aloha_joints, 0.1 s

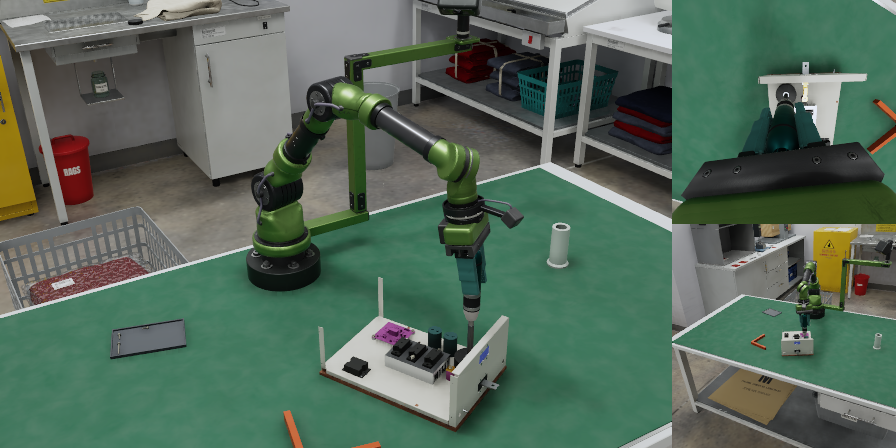R joints -15 34 -1 69 -19 81 134, 518 142 200, 13 10 -99, 58 -81 0, 32. Camera 1417 -569 905, -79 40 -46, 47 88 -4
[-0.255, 0.588, -0.020, 1.211, -0.324, 1.409, 2.334, 0.34]

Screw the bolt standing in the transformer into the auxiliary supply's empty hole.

[-0.255, 0.587, -0.019, 1.215, -0.323, 1.407, 2.335, 0.00]
